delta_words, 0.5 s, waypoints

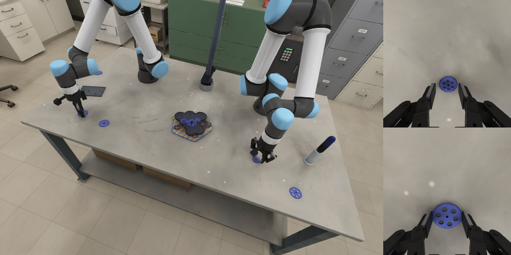R -572 775 769, 0 100 0, -49 0 87, 55. L 389 759 501, 0 100 0, -58 0 81, 44. Camera 796, 6 75 66, 100 -7 0

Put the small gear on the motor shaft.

R right 0 close 2 L down 12 away 3 cw 8
